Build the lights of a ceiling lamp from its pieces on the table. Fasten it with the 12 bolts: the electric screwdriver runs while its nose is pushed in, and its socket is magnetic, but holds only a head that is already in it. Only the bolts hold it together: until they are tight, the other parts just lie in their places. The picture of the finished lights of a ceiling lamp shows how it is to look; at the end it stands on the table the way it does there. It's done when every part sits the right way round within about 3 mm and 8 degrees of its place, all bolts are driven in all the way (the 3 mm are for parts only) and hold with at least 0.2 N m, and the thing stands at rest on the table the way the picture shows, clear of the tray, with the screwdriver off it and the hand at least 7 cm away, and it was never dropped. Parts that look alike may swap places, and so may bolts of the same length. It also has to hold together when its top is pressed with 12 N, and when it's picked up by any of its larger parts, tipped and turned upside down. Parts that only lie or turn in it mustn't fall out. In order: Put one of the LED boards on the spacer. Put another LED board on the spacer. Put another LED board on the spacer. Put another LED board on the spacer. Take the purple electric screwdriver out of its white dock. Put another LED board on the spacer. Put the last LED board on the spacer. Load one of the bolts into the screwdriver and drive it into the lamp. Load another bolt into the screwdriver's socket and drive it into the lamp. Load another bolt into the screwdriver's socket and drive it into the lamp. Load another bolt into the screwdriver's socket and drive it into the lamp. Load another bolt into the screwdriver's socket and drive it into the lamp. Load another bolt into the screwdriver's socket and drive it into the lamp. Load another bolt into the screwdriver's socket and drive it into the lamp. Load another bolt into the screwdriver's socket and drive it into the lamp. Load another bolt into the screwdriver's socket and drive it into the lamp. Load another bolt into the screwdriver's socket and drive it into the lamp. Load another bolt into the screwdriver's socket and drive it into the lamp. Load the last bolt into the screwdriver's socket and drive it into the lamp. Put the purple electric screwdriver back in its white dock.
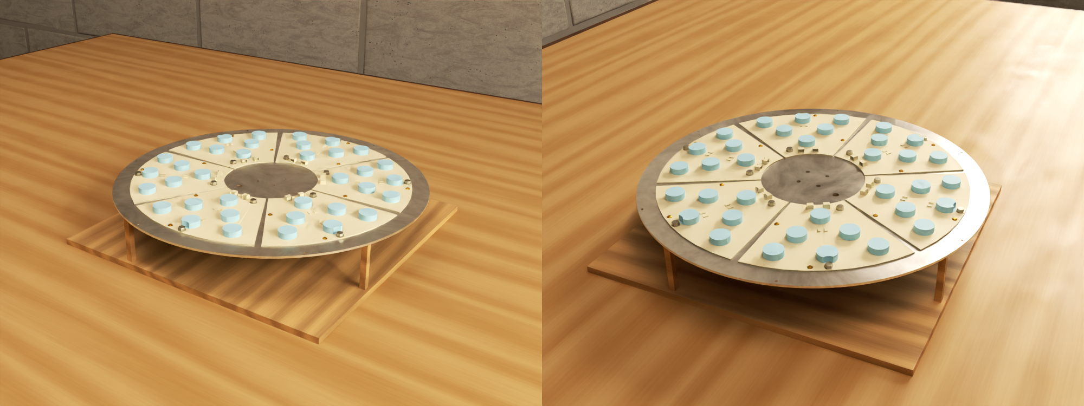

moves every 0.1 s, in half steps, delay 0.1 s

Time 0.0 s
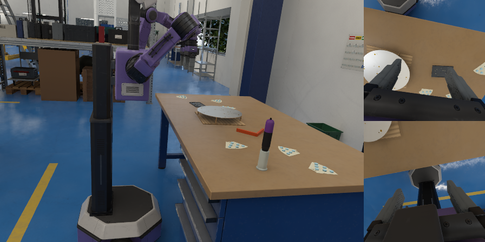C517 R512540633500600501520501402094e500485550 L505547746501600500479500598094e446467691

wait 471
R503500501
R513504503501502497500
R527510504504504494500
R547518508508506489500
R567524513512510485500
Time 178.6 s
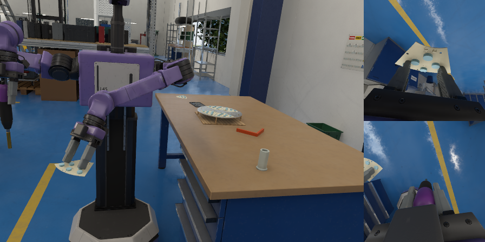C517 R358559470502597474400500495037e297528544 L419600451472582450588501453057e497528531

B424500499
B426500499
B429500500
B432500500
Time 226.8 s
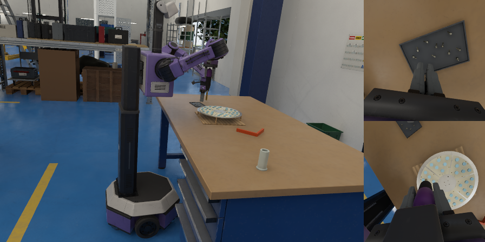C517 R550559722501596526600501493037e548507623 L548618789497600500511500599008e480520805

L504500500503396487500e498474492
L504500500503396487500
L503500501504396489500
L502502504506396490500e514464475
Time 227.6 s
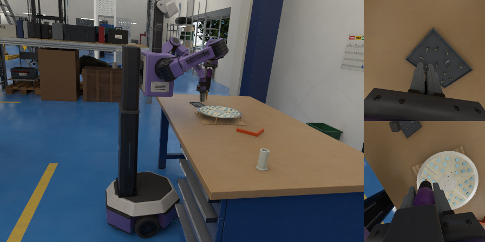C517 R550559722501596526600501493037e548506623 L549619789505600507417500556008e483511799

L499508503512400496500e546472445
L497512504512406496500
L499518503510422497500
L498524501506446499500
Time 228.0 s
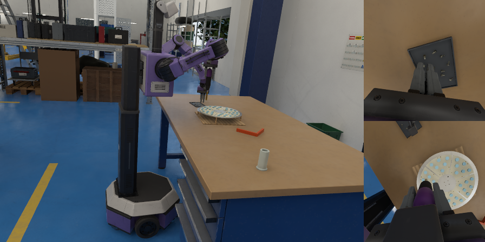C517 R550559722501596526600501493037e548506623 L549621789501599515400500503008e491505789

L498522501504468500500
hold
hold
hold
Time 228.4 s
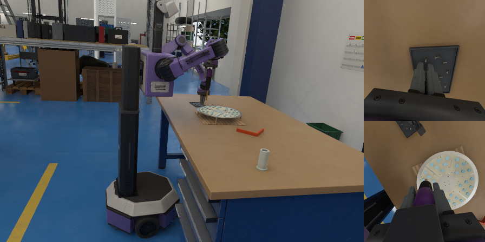C517 R550559722501596526600501493037e548506623 L549624789498599517401500489008e494506786

hold
hold
hold
L500500500
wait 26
L499502498500498500500
L499508498500496500500
L497512499500492500500
L498516501500492500500
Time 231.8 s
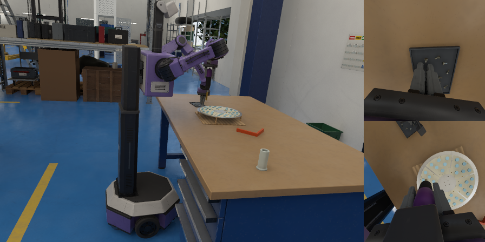C517 R550559722501596526600501493037e548506623 L549624789498599517401500488008e495506786

L498514501500492500500
L500512500e504510503
L499508498
hold
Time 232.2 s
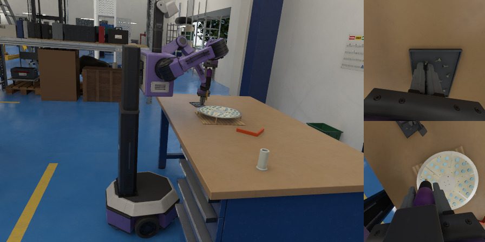C517 R550559722501596526600501493037e548506623 L549626789498598517401500485008e496507786

hold
hold
hold
hold
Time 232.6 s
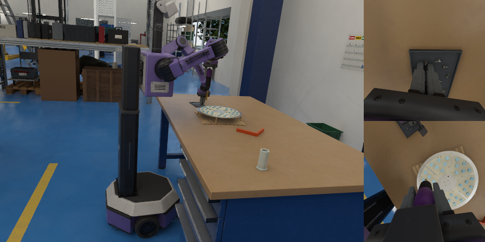C517 R549559722501596526600501493037e548507623 L549626789498598517401501484008e496508786

hold
hold
hold
L499500503
L499496503
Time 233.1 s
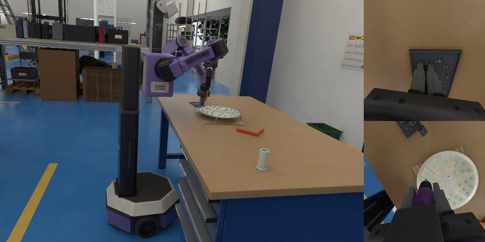C517 R549559722501596526600501493037e548507623 L549626789498598517401501484008e496508786

hold
L498498501
L497504499
L499506498
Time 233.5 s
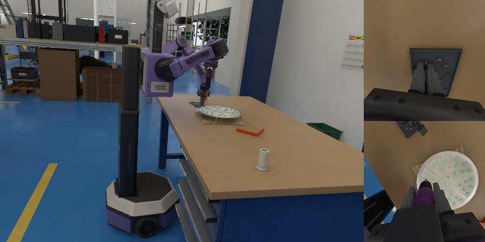C517 R550559722501596526600501493037e548507623 L549626790497598517401500484008e496507786

hold
L500506500
hold
hold
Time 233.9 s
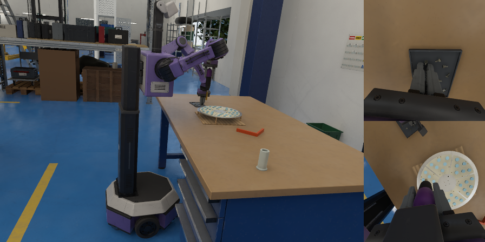C517 R549559722501596526600501493037e548507623 L549626789498598517401500484008e496508786

hold
hold
hold
hold
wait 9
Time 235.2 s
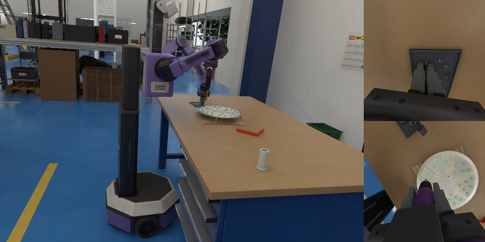C517 R549559722501596526600501493037e548507623 L549626789498598517401500484008e496507786

hold
L500502500
L500490500
L500476500500506500500
L501460502500516500500
L498454501500536500500e463478521
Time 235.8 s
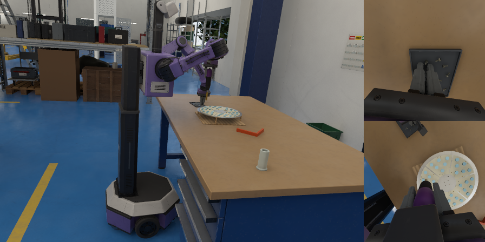C517 R550559722501596526600501493037e548507623 L549625789498598517401500484008e495507786

L496460502500562500500
L496474502500584500500
L497484504500598500500e449508550
L498490501500604500500
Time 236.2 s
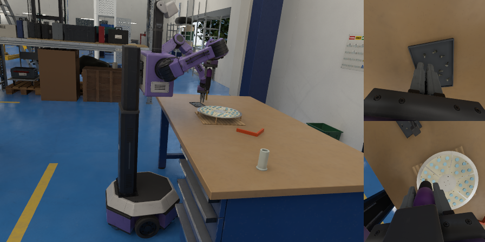C517 R549559722501596526600501493037e548507623 L549619790502598517400500510008e490504789

L496494502500606500500
L496494500500608500500e443530556
L496496500500608500500
L496496500500608500500
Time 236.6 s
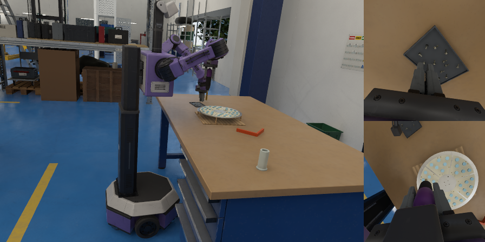C517 R550559722501596526600501493037e548506623 L548618790511598514420500560008e482507797

L496498500500608500500e445544550
L493498499500608500500
L493498499500608500500
L493498499500608500500
